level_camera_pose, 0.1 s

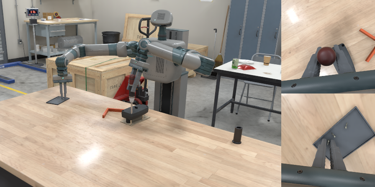R -527 713 2029, 0 100 1, -94 1 -34, 11. L -36 504 1617, -28 94 -20, -57 0 82, 33. Camera 730, 1 31 95, 100 -3 0
R368678757500600501406501466011 L491626654472594480443500582033

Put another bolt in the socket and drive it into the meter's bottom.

R368678757500600501406501466021 L491626654472594480443500582015
